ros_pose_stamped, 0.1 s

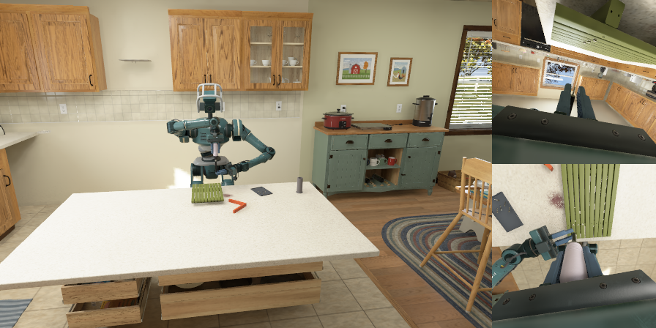R 438 14 1045, 1 0 -100, 17 -99 0, 33. L 435 25 886, 26 -96 -12, 97 26 0, 13. Base. Camera 2499 -85 1568, -95 14 -29, 15 99 0
right_pose: {position: {x: 0.4383, y: 0.0143, z: 1.0450}, orientation: {x: 0.996, y: 0.084, z: 0.003, w: 0.000}}
right_gripper: {position: 0.0332}
left_pose: {position: {x: 0.4355, y: 0.0249, z: 0.8864}, orientation: {x: 0.454, y: 0.593, z: -0.405, w: 0.527}}
left_gripper: {position: 0.0126}
base: {forward: 0.0000, left: 0.0000, turn_left: 0.000}

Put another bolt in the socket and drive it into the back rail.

right_pose: {position: {x: 0.4382, y: 0.0143, z: 1.0461}, orientation: {x: 0.996, y: 0.084, z: 0.003, w: 0.001}}
right_gripper: {position: 0.0014}
left_pose: {position: {x: 0.4356, y: 0.0403, z: 0.8876}, orientation: {x: 0.462, y: 0.595, z: -0.401, w: 0.522}}
